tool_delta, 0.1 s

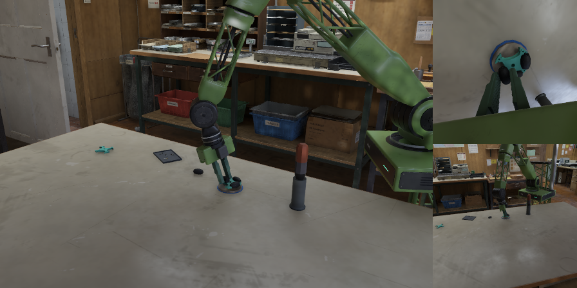R 32 567 1167, 29 96 -3, 80 -22 56, 20. Base. Camera 599, 0 35 94, 100 0 0

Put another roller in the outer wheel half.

R502497503500498499494 B500500500
